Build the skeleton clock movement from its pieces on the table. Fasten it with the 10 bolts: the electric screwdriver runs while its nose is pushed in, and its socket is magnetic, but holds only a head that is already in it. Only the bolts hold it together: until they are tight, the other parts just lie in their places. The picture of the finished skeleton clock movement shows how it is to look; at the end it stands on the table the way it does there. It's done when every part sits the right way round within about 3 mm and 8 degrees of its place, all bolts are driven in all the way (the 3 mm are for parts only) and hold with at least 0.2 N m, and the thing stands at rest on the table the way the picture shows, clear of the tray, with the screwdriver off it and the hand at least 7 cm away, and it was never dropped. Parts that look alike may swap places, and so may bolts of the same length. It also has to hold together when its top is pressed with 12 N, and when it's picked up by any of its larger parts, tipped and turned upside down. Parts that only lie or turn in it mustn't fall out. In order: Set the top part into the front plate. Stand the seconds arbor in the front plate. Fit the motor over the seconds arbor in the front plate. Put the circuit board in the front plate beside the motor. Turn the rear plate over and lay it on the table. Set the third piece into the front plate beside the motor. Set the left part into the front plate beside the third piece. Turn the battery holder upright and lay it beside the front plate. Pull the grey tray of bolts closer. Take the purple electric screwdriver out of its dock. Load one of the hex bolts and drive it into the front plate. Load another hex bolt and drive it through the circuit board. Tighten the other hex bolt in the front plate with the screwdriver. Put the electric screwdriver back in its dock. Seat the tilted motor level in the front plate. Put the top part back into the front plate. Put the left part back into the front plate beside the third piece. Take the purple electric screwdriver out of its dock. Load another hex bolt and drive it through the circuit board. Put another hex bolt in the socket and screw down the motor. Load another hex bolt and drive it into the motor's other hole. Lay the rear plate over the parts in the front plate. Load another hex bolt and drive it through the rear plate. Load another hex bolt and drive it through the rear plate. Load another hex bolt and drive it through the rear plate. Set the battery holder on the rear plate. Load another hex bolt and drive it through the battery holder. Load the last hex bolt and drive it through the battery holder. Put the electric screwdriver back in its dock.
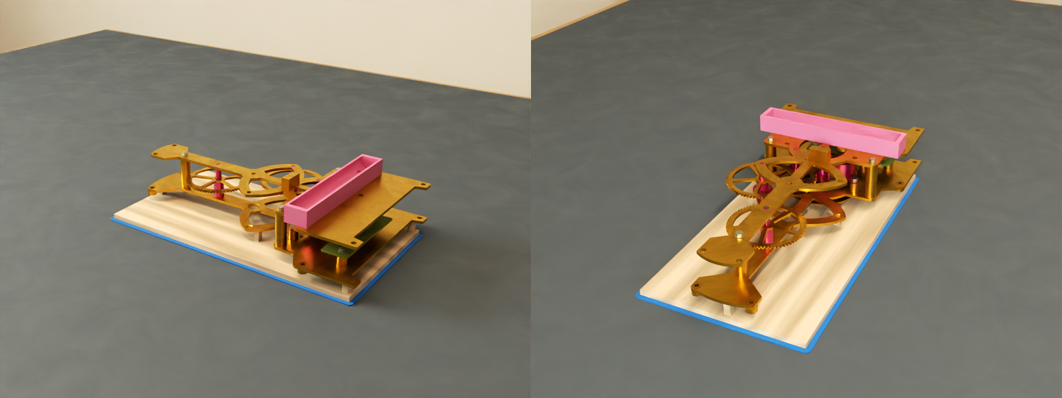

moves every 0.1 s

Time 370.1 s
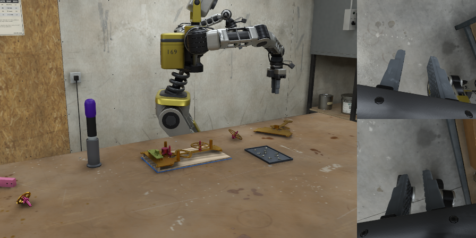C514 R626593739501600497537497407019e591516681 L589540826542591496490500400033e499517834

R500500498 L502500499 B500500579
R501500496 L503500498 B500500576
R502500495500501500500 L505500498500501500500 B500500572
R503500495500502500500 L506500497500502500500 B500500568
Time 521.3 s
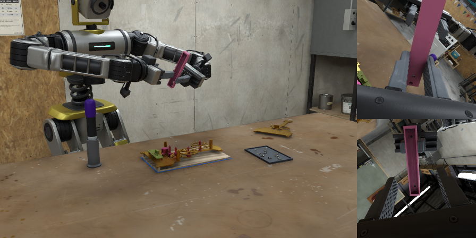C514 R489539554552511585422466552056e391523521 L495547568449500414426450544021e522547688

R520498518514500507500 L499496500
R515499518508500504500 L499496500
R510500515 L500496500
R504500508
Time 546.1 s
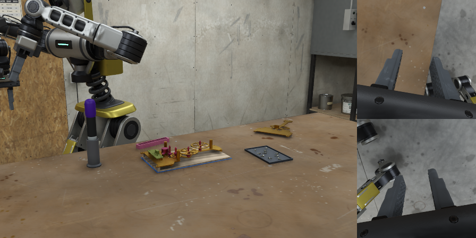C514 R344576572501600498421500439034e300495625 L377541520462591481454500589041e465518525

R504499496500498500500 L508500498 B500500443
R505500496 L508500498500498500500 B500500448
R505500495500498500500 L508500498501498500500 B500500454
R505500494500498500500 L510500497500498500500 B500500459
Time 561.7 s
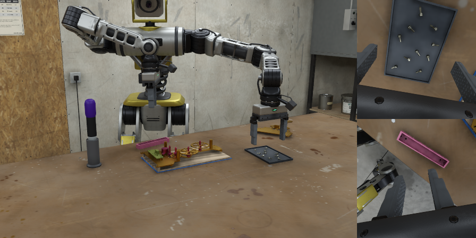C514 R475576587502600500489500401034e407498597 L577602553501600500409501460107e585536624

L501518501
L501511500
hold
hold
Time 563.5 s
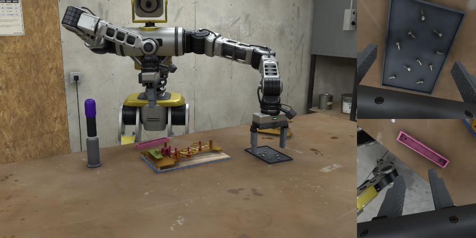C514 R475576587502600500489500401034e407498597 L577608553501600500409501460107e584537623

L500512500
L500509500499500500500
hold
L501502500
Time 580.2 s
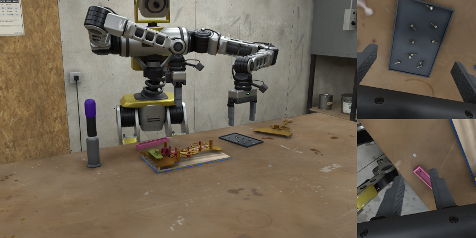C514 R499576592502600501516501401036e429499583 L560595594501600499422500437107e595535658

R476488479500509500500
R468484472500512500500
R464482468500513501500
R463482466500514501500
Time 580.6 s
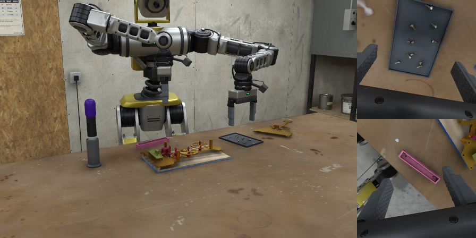C514 R486570580502600500499501400072e415496583 L560595594501600499422500437107e595535658

R463483465500514500500
R464483465500514500500
R464483466501513501500e474495507
R465483467501513501500
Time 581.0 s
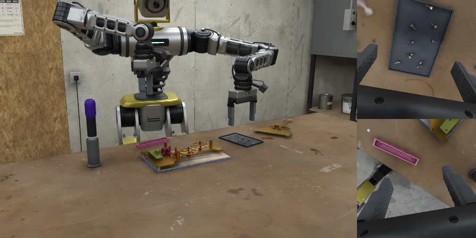C514 R470562565502600501478501402072e401494585 L560595594501600499422500437107e596535658

R465482467500514500500
R464482467499514500500
R463482467499513501500
R463482467500513501500
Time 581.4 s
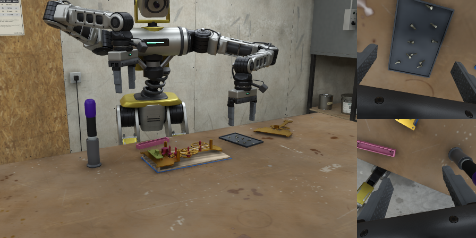C514 R456555552502600500461501408072e392494588 L560595594501600499422500437107e595535658

R463482466500514501500
R465482466500513501500e497496503
R469483468500512501500
R474485472500511500500
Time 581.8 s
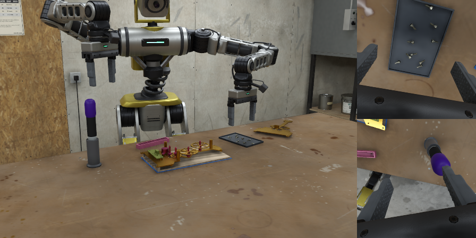C514 R439546536501600501442501419072e390493589 L560595594501600499422500437107e595535658

R478492478500509500500
R484498485500506501500
R490502492499503501500
R496502496
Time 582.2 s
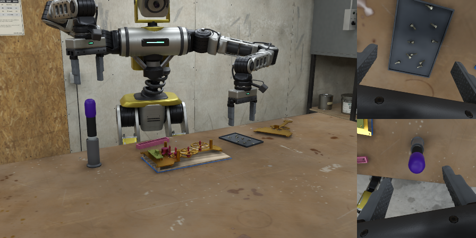C514 R432545529501600501434501425072e391494589 L560595594501600499422500437107e595535658

R499501499
R501500500500500500500
R500500500
hold
hold
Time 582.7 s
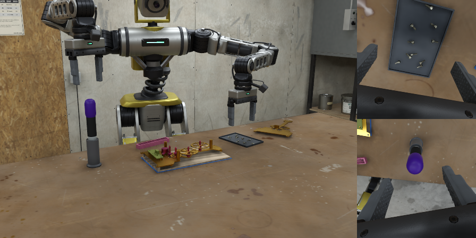C514 R432545528501600500434501425072e391494589 L560595594501600499422500437107e595535658

hold
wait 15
R500509502
R500520505501500501500
R500530505501500502500
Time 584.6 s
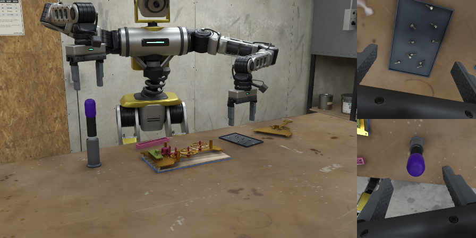C514 R432549529501600501434501425072e390496588 L560595594501600499422500437107e595535658

R499534504500500501480
R499536503
R498536502500500500500
R499532501
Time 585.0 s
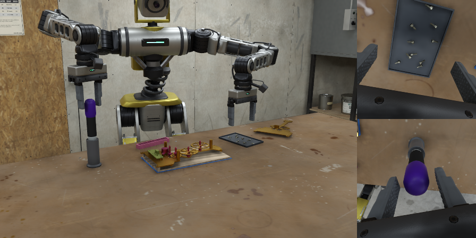C514 R431566531499600501434500425052e388501587 L560595594501600499422500437107e595535658

R499527501e501507498
R500520500
R501513499
R501507499
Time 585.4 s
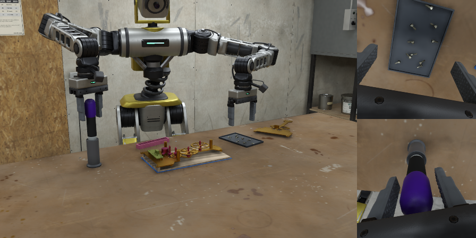C514 R431574531499600501434500425052e389504586 L560595594501600499422500437107e596536658

hold
R500500500
R500500500500500500460
R500500500500500500460
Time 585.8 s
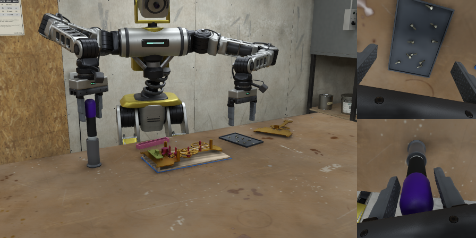C514 R431574531499600501434500425036e389505586 L560595594501600499422500437107e596536658

R500500500500500500460
R500500500500500500490
R500500500500500500490
R500500500500500500490
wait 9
R500497500
R500487500
R499474499
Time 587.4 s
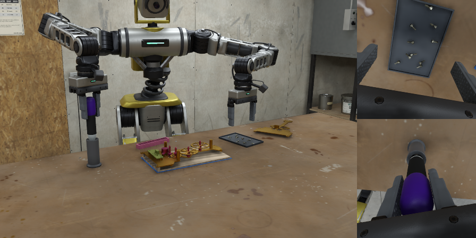C514 R431571531499600501434500425035e389504587 L560595594501600499422500437107e596536658

R500464499
R501462499
R502462499
R501463499
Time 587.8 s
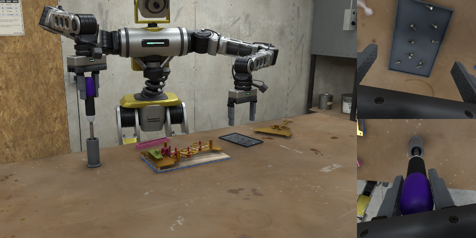C514 R431555530499600501434500425035e389498588 L560595594501600499422500437107e596536658

R500467500
R500472501
R500479501
R500485501
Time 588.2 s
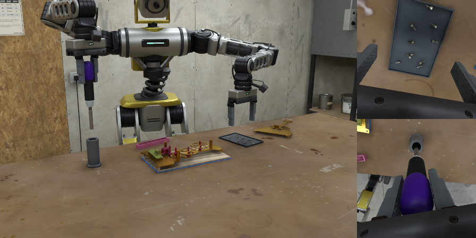C514 R431544531499600501434500425035e390494589 L560595594501600499422500437107e596536658

R500492500
hold
hold
hold
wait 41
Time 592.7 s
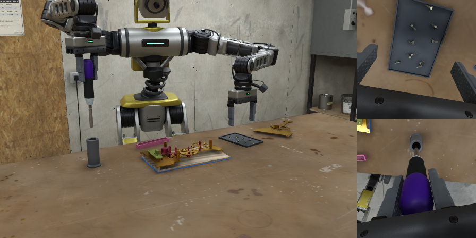C514 R431543530499600501434500425035e391493589 L560595594501600499422500437107e596536658

R502499500 L501500501 B500500507
R509499498500498500500 L505500506500498500500 B500500521
R523498495500496500500 L513500515500496500500 B500500539
R534498495500494501500 L517501521500494500500 B500500553
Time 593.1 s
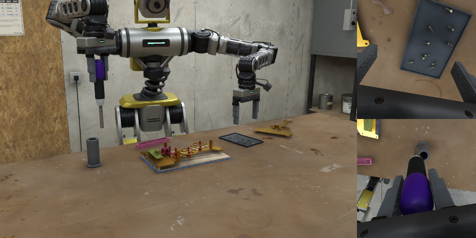C514 R440543528500600501438501421035e400494583 L565595600501600499426500432107e597535669

R534499497500494501500 L516501522500494500500 B500500560
R524499499500495500500 L511500517500495500500 B500500560
L504499508 B500500552
R494499500500501499500 L497499496500501500500 B500500538
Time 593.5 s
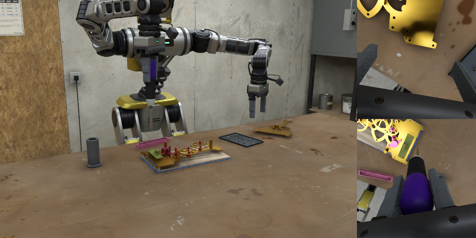C514 R482543527498600501462501407035e428494573 L583595629501600500448500415107e597532700

R478499498500504499500e479495501 L492500484500504500500 B500500520
R467499496500506500500 L489500476500506500500
R466499497500507500500 L489500476500506500500
R475500499500505500500 L492500482500505500500
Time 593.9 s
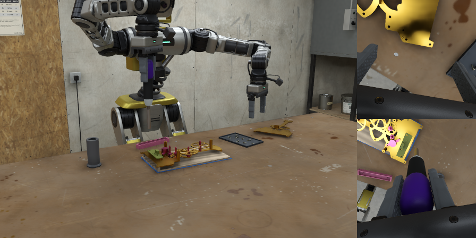C514 R477543526499600501459500409035e421493571 L581595626501600499445500416107e596535695

R488499501 L496499491
R496498501
L500500499
hold
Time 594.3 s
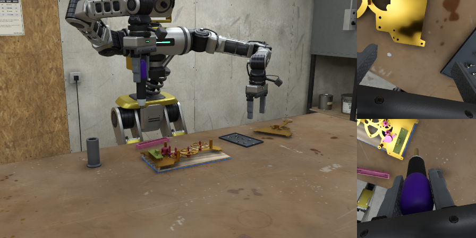C514 R472543526499600501456501410035e417493572 L580595622501600499442500418107e596536693

R499499500500501500500
hold
hold
hold
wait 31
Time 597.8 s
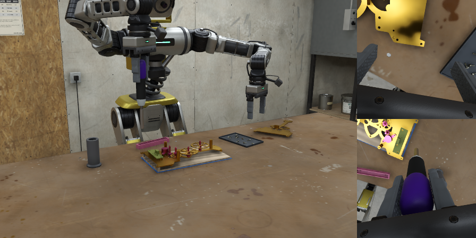C514 R472543526499600501456501410035e417493572 L580595622501600499442500418107e596536693

L500500499500499500497
L497499494500493500500
L493498489500486500500
L490499484500480500500
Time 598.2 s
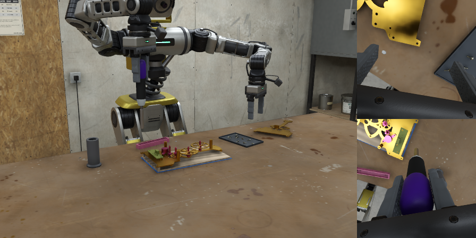C514 R472543526499600501456501410035e417493572 L579595620501600499449500414104e596536690

L488500481500475500500
L488500479500474500500
L488500479500474500500
L488500480500473500500
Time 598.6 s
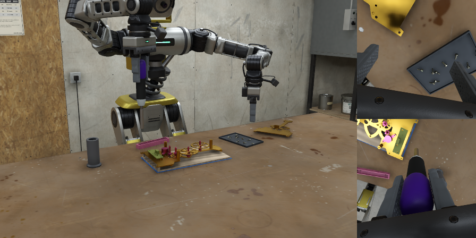C514 R472543526499600501456501410035e417493572 L573595611501600500487500401104e594539680

L487500480500473500500
L488499480500474500500
L489499480500476500500
L490500482499479500500
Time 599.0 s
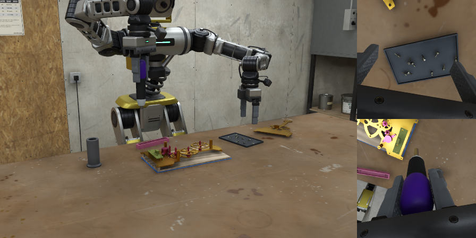C514 R472543526499600501456501410035e417493572 L568594602500600500526500404104e591542670

L492500485499482500500
L494500489500486500500
L496500493500490500500
L498501496500495500500
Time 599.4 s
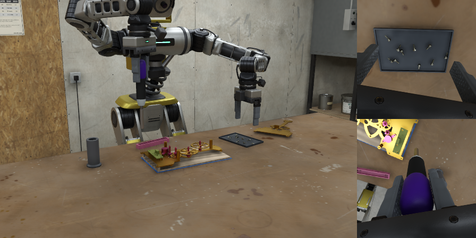C514 R472543526499600501456501410035e417493572 L565594597500600500547500412104e588543665

hold
hold
hold
hold
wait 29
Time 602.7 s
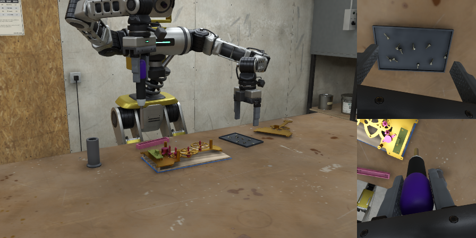C514 R472543526499600501456501410035e417493572 L565595596500600500548500412104e588543665

L500500500500500500460
L496503498500496500460
L489509494500489500460
L486515492500487500460
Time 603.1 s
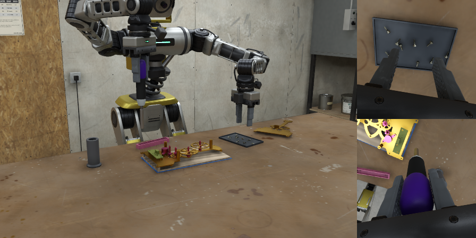C514 R472543526499600501456501410035e417493572 L562597595500600500556500417034e587545663

L488517493500489500462
L493516496499493500500
L496514499
L499509500
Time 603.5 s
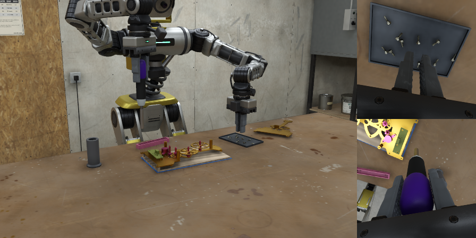C514 R472543526499600501456501410035e417493572 L559604593500600500563499423011e585548661

hold
hold
hold
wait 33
L498499501500504500500
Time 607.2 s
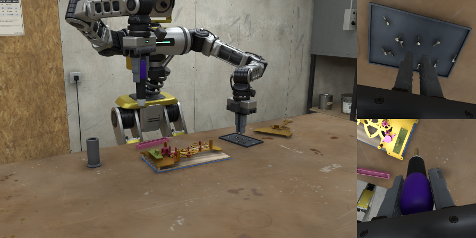C514 R472543526499600501456501410035e417493572 L559604593500600499563499422011e584549661

L495498503500513500500
L493496505500523500500
L490495507501531500500e504492500
L488495508501535500500
